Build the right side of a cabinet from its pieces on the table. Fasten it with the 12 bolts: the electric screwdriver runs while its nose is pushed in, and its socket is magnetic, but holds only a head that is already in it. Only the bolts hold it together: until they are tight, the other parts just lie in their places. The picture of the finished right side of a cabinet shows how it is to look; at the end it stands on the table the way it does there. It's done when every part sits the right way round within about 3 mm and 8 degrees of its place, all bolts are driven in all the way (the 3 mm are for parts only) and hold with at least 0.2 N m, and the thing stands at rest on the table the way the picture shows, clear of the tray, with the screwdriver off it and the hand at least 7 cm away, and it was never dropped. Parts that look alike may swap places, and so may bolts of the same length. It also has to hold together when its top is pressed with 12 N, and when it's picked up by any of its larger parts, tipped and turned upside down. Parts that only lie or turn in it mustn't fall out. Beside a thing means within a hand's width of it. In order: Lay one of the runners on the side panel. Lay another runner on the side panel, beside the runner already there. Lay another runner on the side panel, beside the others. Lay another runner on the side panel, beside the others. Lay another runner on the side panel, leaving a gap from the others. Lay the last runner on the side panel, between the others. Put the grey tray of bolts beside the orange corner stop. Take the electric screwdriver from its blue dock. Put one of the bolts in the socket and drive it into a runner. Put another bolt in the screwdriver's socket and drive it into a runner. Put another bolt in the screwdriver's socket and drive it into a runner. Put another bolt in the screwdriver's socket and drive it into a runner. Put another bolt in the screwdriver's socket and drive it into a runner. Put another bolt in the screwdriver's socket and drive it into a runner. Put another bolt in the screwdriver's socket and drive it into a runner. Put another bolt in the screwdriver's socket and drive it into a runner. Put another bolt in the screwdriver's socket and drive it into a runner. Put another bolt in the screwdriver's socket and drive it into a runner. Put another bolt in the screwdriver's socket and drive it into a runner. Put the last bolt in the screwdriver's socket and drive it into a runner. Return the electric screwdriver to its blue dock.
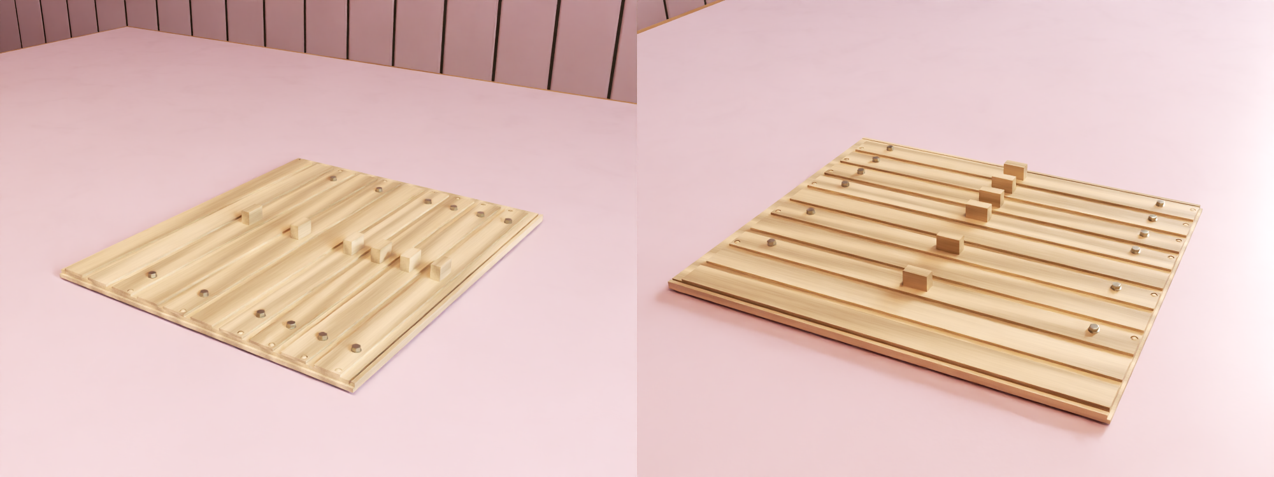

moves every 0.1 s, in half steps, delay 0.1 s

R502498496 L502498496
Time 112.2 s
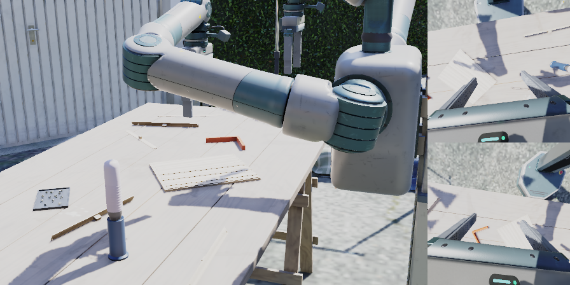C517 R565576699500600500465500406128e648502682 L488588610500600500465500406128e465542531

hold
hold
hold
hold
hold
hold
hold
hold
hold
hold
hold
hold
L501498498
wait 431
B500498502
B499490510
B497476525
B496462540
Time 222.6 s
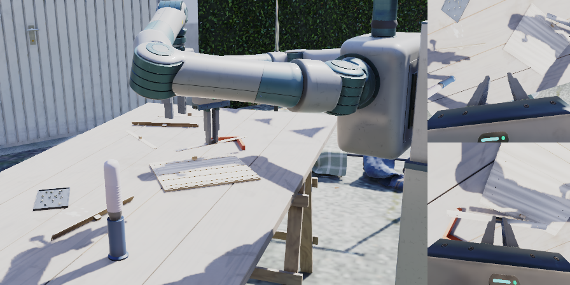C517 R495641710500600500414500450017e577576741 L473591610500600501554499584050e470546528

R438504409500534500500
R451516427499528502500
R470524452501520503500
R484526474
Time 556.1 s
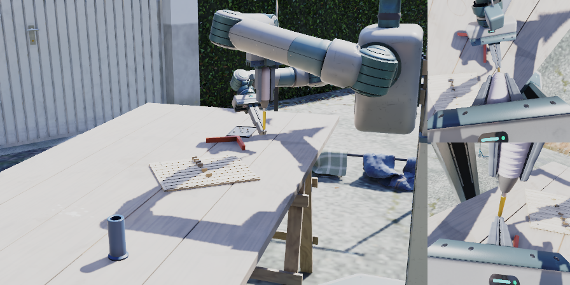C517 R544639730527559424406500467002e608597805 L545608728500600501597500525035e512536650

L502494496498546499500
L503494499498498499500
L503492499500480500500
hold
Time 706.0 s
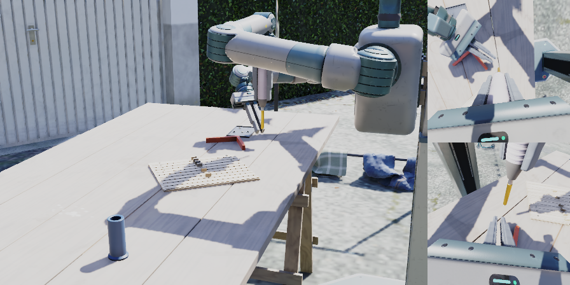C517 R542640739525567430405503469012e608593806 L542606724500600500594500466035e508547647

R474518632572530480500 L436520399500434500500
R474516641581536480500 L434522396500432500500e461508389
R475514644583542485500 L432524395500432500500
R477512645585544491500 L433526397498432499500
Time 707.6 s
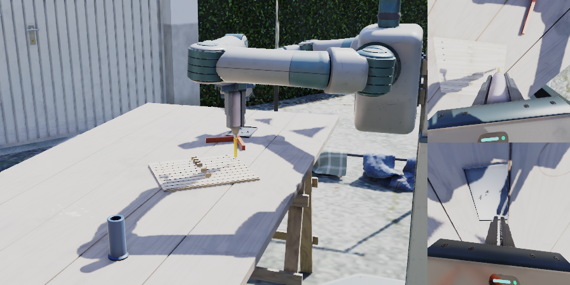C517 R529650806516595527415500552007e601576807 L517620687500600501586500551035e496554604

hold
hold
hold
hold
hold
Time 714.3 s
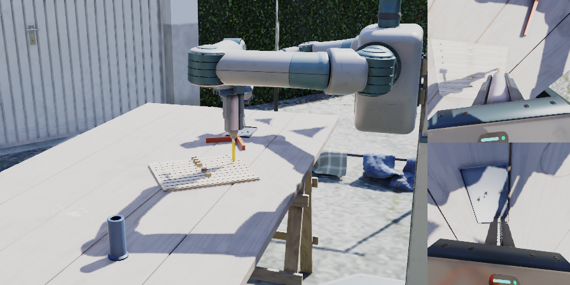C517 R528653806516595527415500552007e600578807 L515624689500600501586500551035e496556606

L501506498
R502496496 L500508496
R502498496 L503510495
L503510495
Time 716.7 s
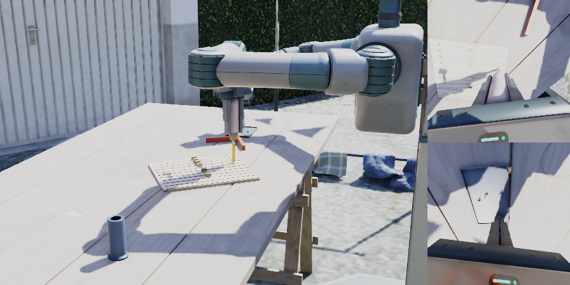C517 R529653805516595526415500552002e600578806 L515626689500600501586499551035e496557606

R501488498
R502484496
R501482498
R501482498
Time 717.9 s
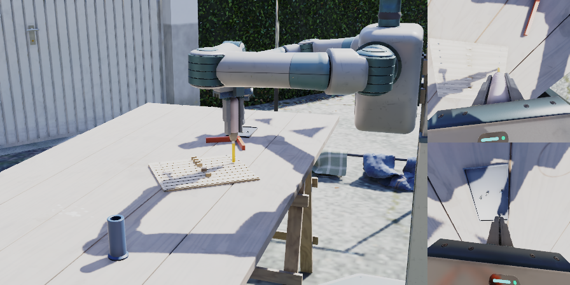C517 R529649805516595527415500552002e600575807 L515626689501600501586499551035e496558606

hold
hold
hold
hold
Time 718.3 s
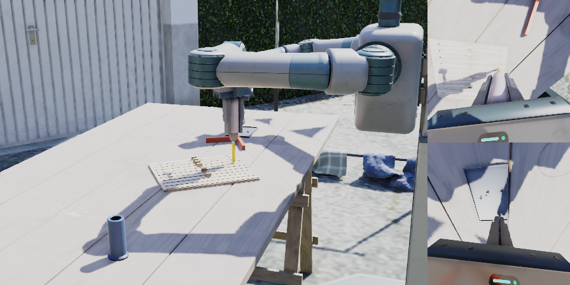C517 R529649805516595527415500552002e600575807 L515626689500600501586499551035e496558606

hold
hold
hold
hold
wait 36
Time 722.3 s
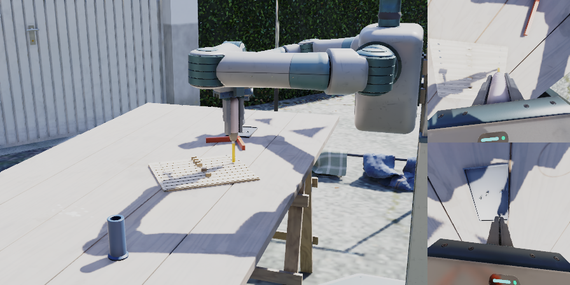C517 R529650805516595527415500552002e600575807 L515626689500600501586499551035e496558606

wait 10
R501496498
R501490498 L501504498
R502482496 L501502498499500502500
R504474484491496496500 L505500503495500506500
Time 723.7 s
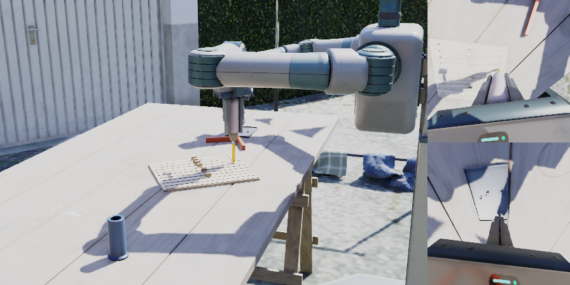C517 R529649805516595527415500552002e600575807 L515626689500600501586499551035e496558606

R508472466479490492500 L509498509488500510500
R512478439460482487500 L516500517478500518500
R516486414443474485500 L522502524471500523500
R518492395429470485500 L526506529466500528500
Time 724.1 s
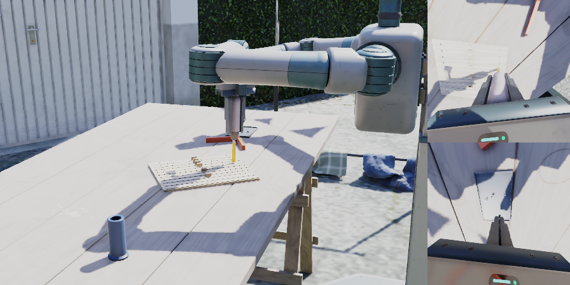C517 R530645801518597518412508547002e600574807 L516626690496600495586506551035e496555613

R522494384422466486500 L528508529463500529500e544460645
R523494377416466490500 L528510529466500528500e555450641
R524490376413466495500 L525508526470500525500e561444629
R523490377412468501500 L520502519478500518500e553454596
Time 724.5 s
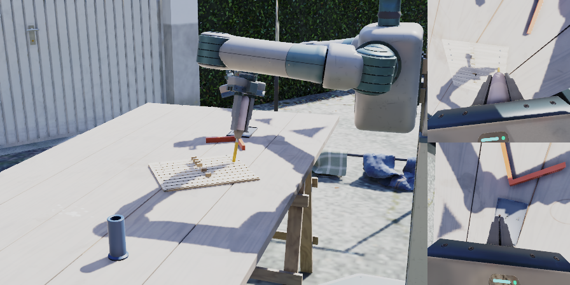C517 R533645783527594481407531521002e599577806 L521627696480594473583531546035e503548637

R522484379411472507500 L515492514486500511500e540464562
R519482380411476512500 L516474517496500503500
R518480379411480516500e505572480 L522458527506500496500
R520480383412484519500 L536442545517500488500
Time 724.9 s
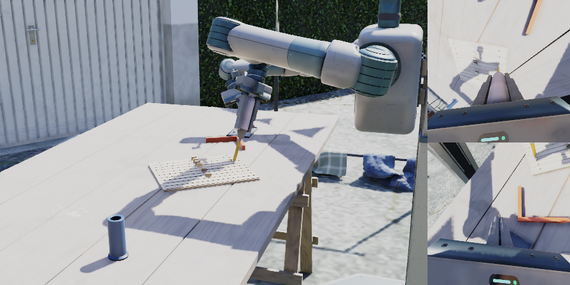C517 R537643763533574442406531487002e600588804 L523627699472589463580542542035e510541650

R521480385418488522500 L552432562525500481500
R524482393429492521500 L565424577532500476500
R523484404446496518500 L571418587536500473500
R523490418466498510500 L574416590537500471500
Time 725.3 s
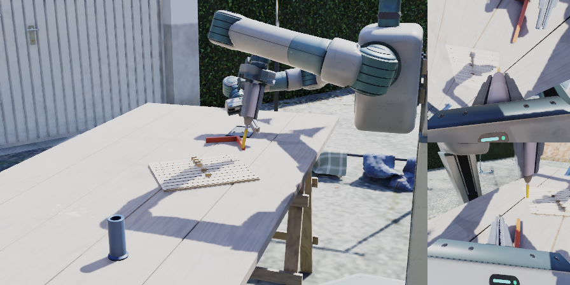C517 R540640744532543416405509469002e603600801 L531617709480595474583530547035e511536650

R523494431 L573422587537500471500
R517496448493500501500 L562440573531500478500
R512498466 L547462554524500483500
R508498479 L527482531
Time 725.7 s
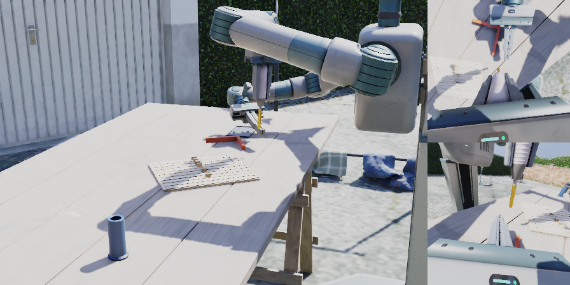C517 R544639731531531410406500467002e607607800 L542604724496600495586507551035e512534650

R504500487 L511498514
L504504502
L501504498
hold
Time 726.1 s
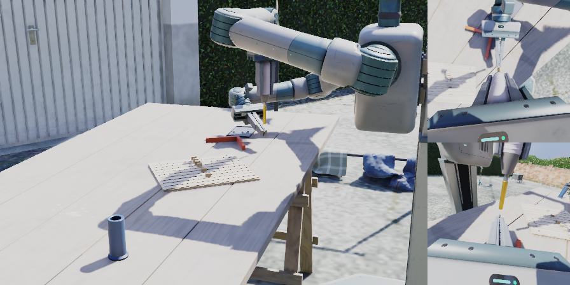C517 R545639729531531410405500467002e608608799 L545603728500600500586500551035e512535650

hold
hold
hold
hold
hold
L502496496
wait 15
L501500498
R502498501 L501508498
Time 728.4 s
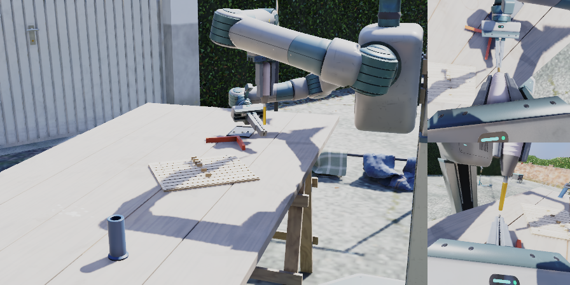C517 R545639729531531410405500467002e608608799 L545603728500600500586500551035e512536650

L502514496
L502518496
R500496500 L502516496
L499512497
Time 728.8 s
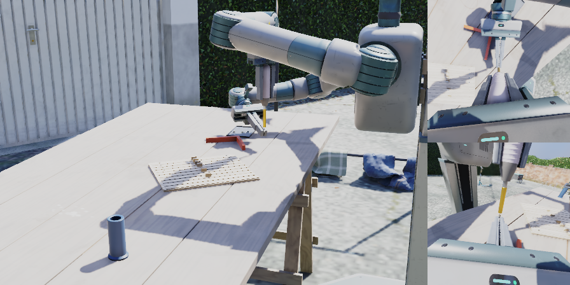C517 R545639729531531410405500467002e608608800 L545606728500600500586500551035e512537651

L499506497
L499504497
R502494496
L502502496500500500500
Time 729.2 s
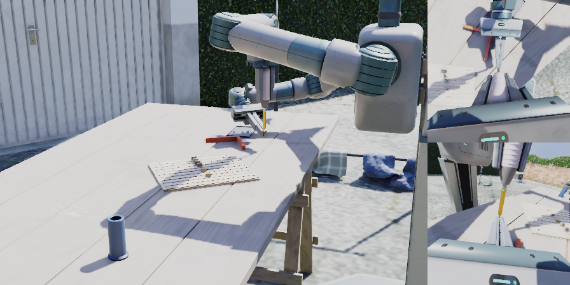C517 R545639729531531410405500467002e608608800 L545608728500600500586500551035e511538651

R503494495
R503494495
R504494493
hold
R503494495502500501500
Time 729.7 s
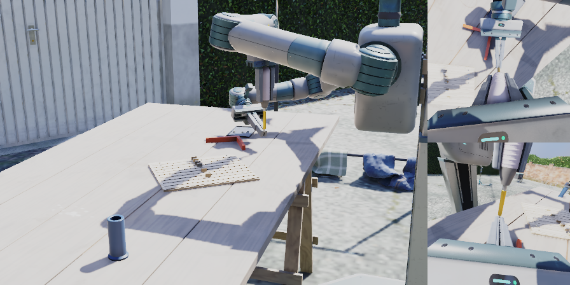C517 R545639729531531410405500467002e608608800 L545608729500600500586500551035e511538650

R501494498509500504500
R500494500515500505500
R498494504521500508500
R498496504521500506500
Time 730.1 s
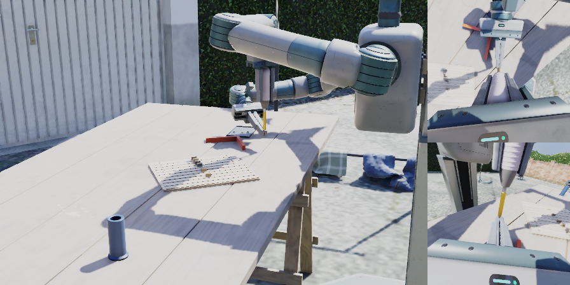C517 R545639729530536412405500467001e608606801 L545608728500600500586500551035e511538651

R498496504521500506500 L502498496
R499496502515500505500
R499496502512500504500
hold
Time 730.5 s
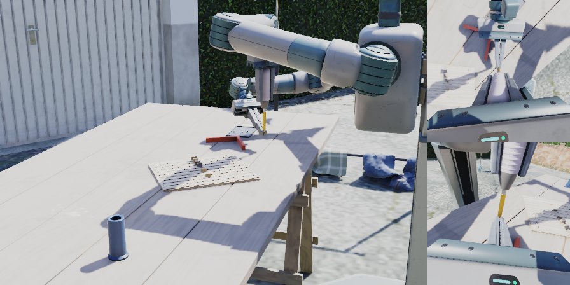C517 R545639729529548417406500467001e608602802 L545608728500600501586500551035e511538650

hold
hold
hold
hold
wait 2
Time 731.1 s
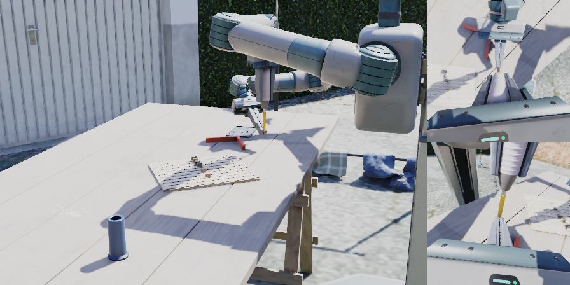C517 R544639730529550418406500467001e608601803 L545608728499600501586500551035e511538650

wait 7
R504496497 L502494496
hold
L502492496
R501498498502500501500
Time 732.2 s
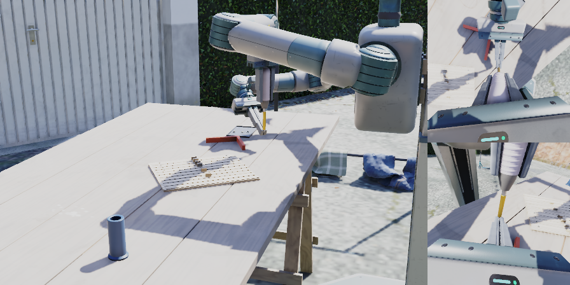C517 R545639730529550418406500467001e609601803 L545608728500600501586500551035e511538650

L500494496
hold
hold
hold
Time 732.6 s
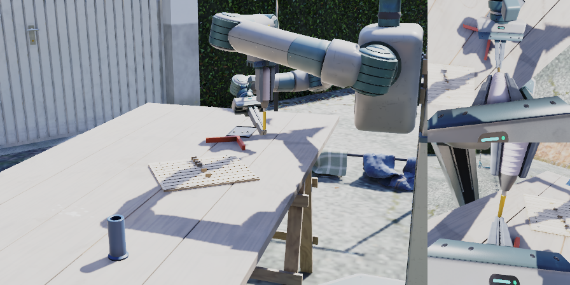C517 R545639730528551418406500467001e609601803 L545608728500600501586500551035e511538650

hold
hold
hold
hold
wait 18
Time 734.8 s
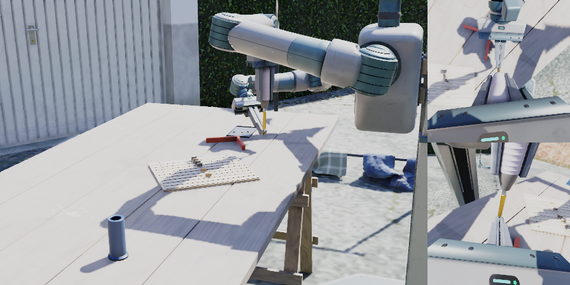C517 R545639730528551419406500467001e609601803 L545608728500600501586499551035e511538650

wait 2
R502498496 L502496496500474500500
L502500496500438500500
L502500496500406500500
L503500499500394500500
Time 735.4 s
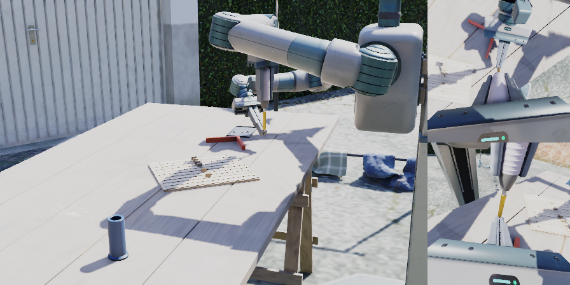C517 R545639730528551419406500467002e609601803 L545608728500600501574499567035e511538650

L501498498499440502500
L501498498499512502500
L502498496500574500500
L500498496500604500500
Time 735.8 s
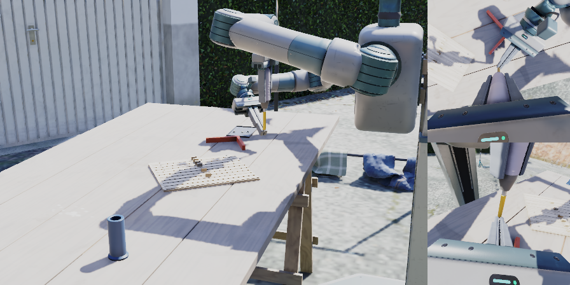C517 R545639729528551419406500467002e609601803 L545608728500600500555500583035e512536650

L500498496500612500500
R501496498498500499500 L500498496500612500500
L501498498500612500500
L501498498500610500500
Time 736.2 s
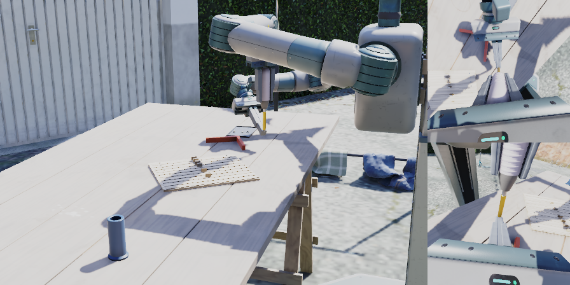C517 R545639729528551419405500467000e609601803 L545608728500600501594499533035e511539650

hold
L501496498500520500500
L501494498502484501500
L502494496
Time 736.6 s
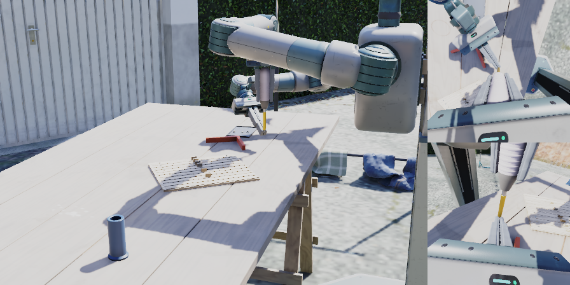C517 R545639730528550418406500467001e609601803 L545608728501600500600499498035e511542651

hold
hold
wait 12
R504498497
Re496496503 L501494498
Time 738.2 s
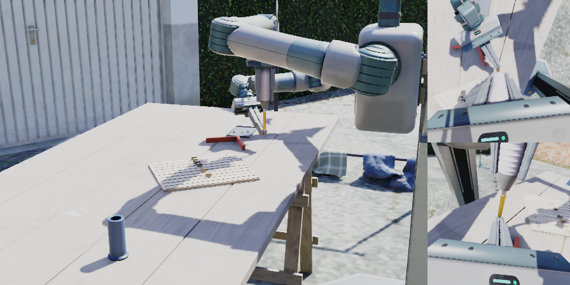C517 R545639730528550418406500467002e608601803 L545608728500600501600500504035e510541650

hold
hold
hold
hold
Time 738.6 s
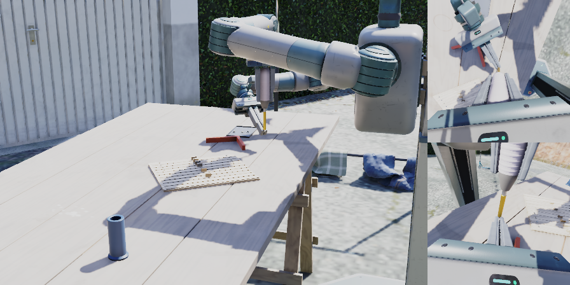C517 R545639730528550418405500467002e609601803 L545608728501600501600499504035e510542650

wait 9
L501492498
hold
L502486496
R502500496499500502500 L502482496
R500500496496500500500 L500478496
R501498494492500498500 L500478496e504484502
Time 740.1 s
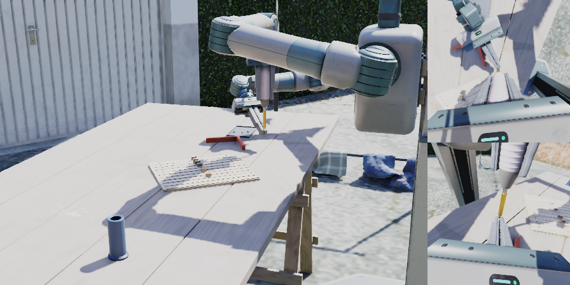C517 R545639730528550418406500467002e609601803 L545606728500600501600500504035e511541650

R501498494487500496500 L502480496
R501498494483500494500 L501482498
R503500495479500494500
R503500495479500494500 L501490498
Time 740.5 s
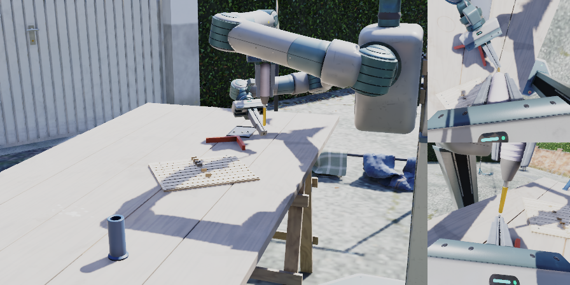C517 R545639729530542414406500467002e608603802 L545604728500600501600500504035e511538650

R503500495483500494500
R501498494487500496500
hold
R502498496496500498500
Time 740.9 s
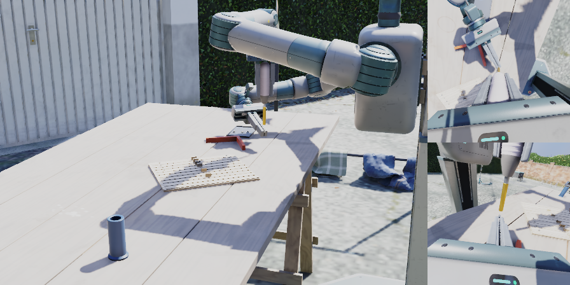C517 R545639728531532411406500467002e608606800 L545603728500600501600500504035e511538650

hold
hold
R501498498
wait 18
R500498500 L502502496
R499498502 L501508498
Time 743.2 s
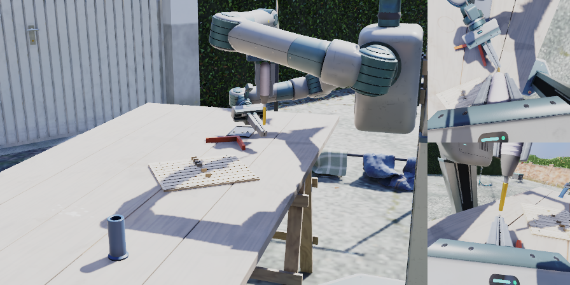C517 R545639728531531410406500467002e608607800 L545603728500600501600500504035e511538650

L501514498
R501496503 L501516498
L502514496
R502496501 L503510495
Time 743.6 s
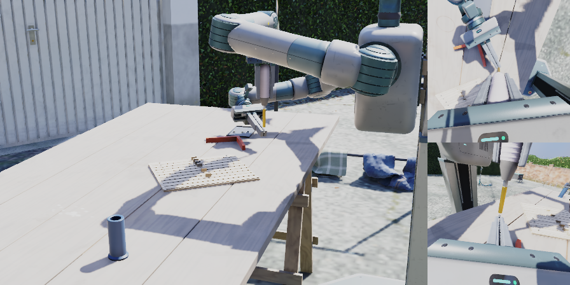C517 R545639729531531410406500467002e608607800 L545606728500600501600500504035e511539650

L502506496
L502502496
L502502496
R503496495
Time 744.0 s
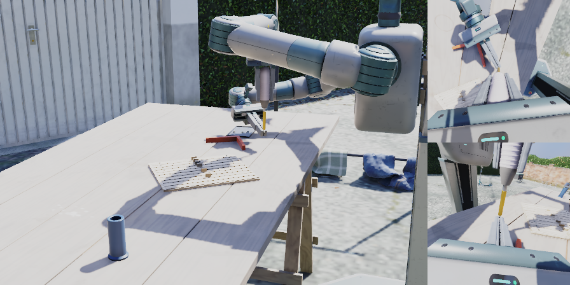C517 R545639729531531410406500467002e608607800 L545608728500600501600500504035e511541650

hold
R504494493
hold
R503496495
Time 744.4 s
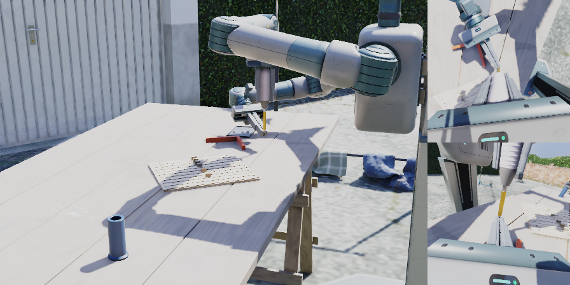C517 R545639729531532410405500467002e608607800 L545608728500600501600500504035e510541650

R502498496504500502500 L501496498
R501498498513500504500
R501498503521500508500 L503494499
R500496504525500508500
